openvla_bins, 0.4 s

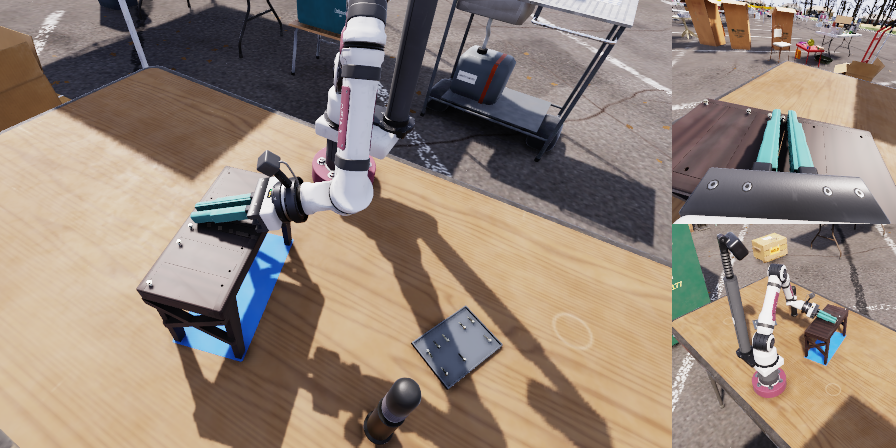R -217 -19 547, -97 11 23, 7 -76 65, 10. Camera 619, 7 -65 -76

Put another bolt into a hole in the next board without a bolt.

143 119 100 62 143 136 45
